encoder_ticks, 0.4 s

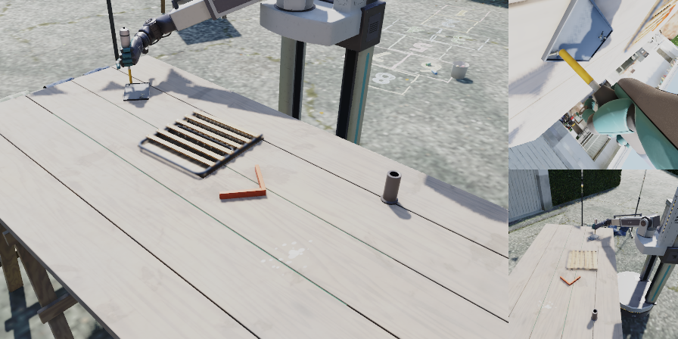R joints 53 66 138 83 -62 151, 612 -434 114, 91 -39 -12, 34 89 -31, 0, tips 36 65 102, 19 32 73, 5 29 74, -8 26 69, -21 27 70. Torso joints 691. Base. Camera 1573 1208 853, -61 -56 -56, -68 73 1
2648,2804,138,2997,1348,3767,0,36,65,102,19,32,73,5,29,74,-8,26,69,-21,27,70,691,0,0,2048

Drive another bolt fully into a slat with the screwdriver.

2643,2804,147,2993,1350,3773,0,34,69,100,19,31,66,6,28,72,-9,29,53,-18,28,52,691,0,0,2048
